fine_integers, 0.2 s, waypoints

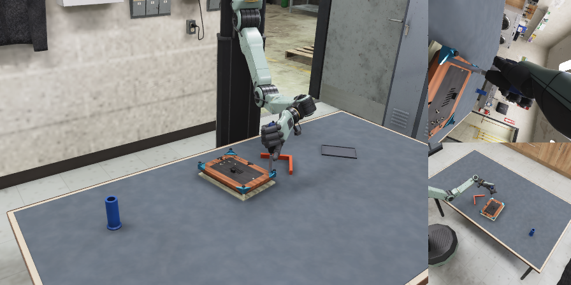R 791 -39 175, 3 -95 -32, 100 1 4, 0, tips 79 116 94, 28 46 99, 7 40 85, -15 40 75. Base. Camera 2132 -265 836, -90 5 -44, 5 100 1
79105,-3935,17542,14489,14273,-9912,0,7941,11550,9396,2800,4604,9884,652,4028,8498,-1486,4005,7539,0,0,0

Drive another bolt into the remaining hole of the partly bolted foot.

79115,-3736,17542,14461,14215,-9973,0,7900,11450,9577,2820,4792,9012,659,4375,7656,-1490,4266,7042,-66,0,2
